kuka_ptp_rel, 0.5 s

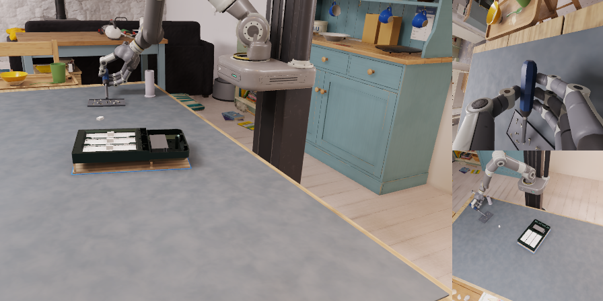R joints 24 44 -35 118 112 49 7, 511 -467 81, 64 -32 -70, -76 -16 -63, 21, tips 0 -23 175, 30 21 177, 0 21 178, -30 20 178. Torso joints 705. Base. Camera 809 1403 490, -40 -84 -37, -91 41 5

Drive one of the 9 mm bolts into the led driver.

PTP_REL {A1 -0.10, A2 1.29, A3 0.20, A4 0.07, A5 1.64, A6 0.70, A7 -1.27}
GRIP(6.1)
